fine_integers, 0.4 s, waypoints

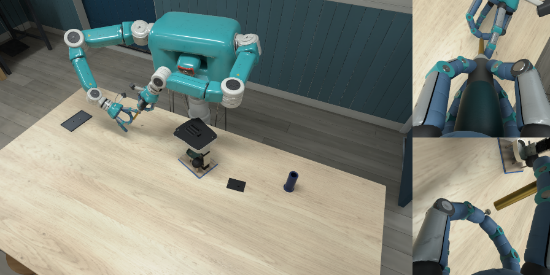R 379 -227 121, 0 82 -57, 98 12 17, 0, tips 0 -5 111, 75 0 122, 0 6 111, -76 0 121. L 378 -141 250, 0 -56 -83, -34 -78 53, 22, tips 0 17 123, 16 0 123, 0 -19 122, -18 0 122. Base. Camera 1212 430 1079, -64 -21 -74, -29 96 -1
37859,-22663,12146,-14890,-18339,-9571,0,0,-456,11125,7550,0,12177,0,599,11147,-7558,0,12136,37767,-14121,25006,25086,-4445,1388,2235,0,1685,12275,1606,0,12286,0,-1890,12211,-1806,0,12200,0,0,0

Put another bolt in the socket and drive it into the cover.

37848,-22661,12150,-14890,-18341,-9573,25,0,933,9824,7558,0,12171,0,-1601,8849,-7541,0,12142,37952,-14733,24416,25084,-4443,1389,758,0,-326,11071,-1394,-900,10186,-100,1409,9811,1089,-900,10305,20,-1,0
